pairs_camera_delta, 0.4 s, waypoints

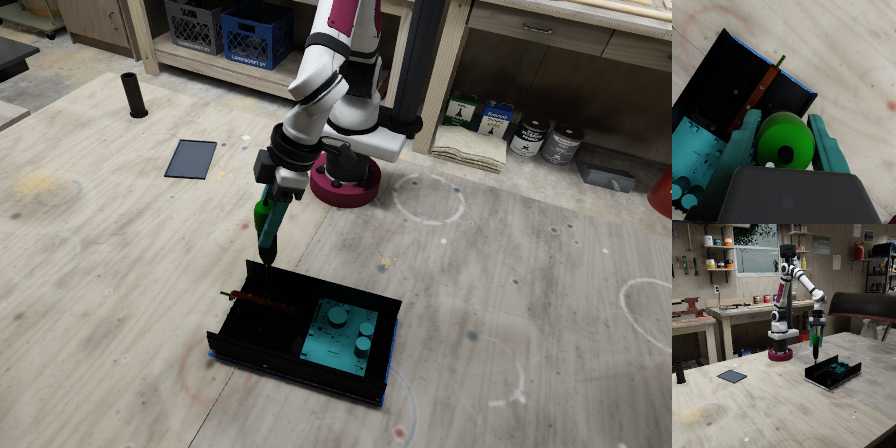R -112 7 648, -38 70 61, -25 -71 66, 37. Camera 1432, 8 -69 -72

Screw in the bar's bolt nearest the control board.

position x=+0 y=-3 z=-3 rotation rx=+0.0 ry=+0.1 rz=-0.1 grip=-17
